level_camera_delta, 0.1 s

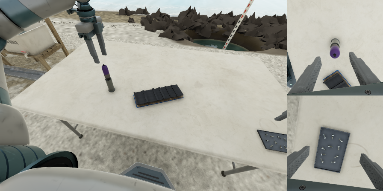R 647 481 186, -1 100 0, 13 0 99, 126. L -228 314 530, 0 100 -1, 24 1 97, 70. Base. Head 14 50. Camera 1329, 0 77 64, 100 0 0

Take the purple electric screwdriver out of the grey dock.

R517501490500507499500 L500500500500500500500 E499500
